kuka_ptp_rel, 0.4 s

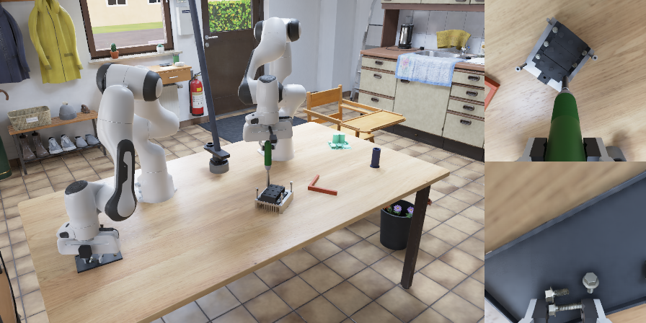R joints -21 31 -22 136 37 19 -43, 375 -726 17, 0 -1 -100, 55 83 0, 27. L joints 18 -7 29 139 4 45 19, 391 15 248, 2 -1 -100, -42 -91 0, 30. Camera 1548 -870 845, -76 50 -41, 56 83 -3

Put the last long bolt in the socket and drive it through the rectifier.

R: PTP_REL {A1 1.75, A2 -2.97, A3 -1.88, A4 2.51, A5 -1.61, A6 0.43, A7 1.15}
R: GRIP(22.2)
L: GRIP(0.2)
